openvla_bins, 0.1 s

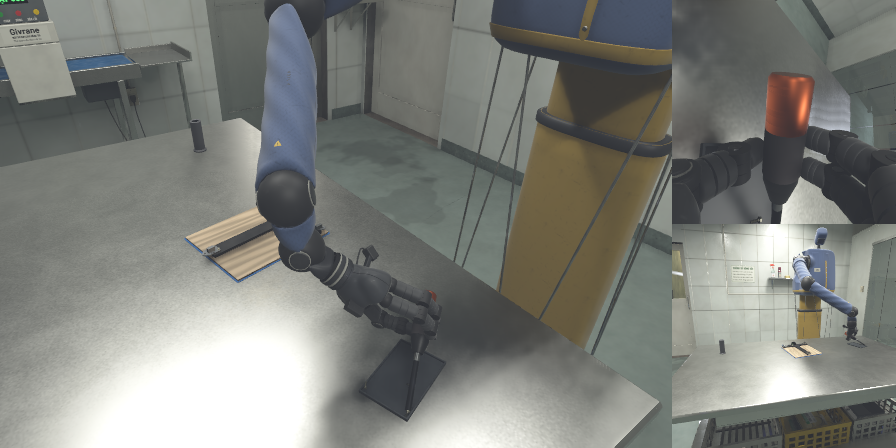R 152 185 812, 79 55 28, 52 -34 -78, 28, tips 0 -27 177, 15 24 177, -15 24 178. Base. Camera 669, 0 -84 -54

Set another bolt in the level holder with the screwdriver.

128 125 129 129 128 128 23 128 128 128 128 128 128 128 128 128 128 128 128
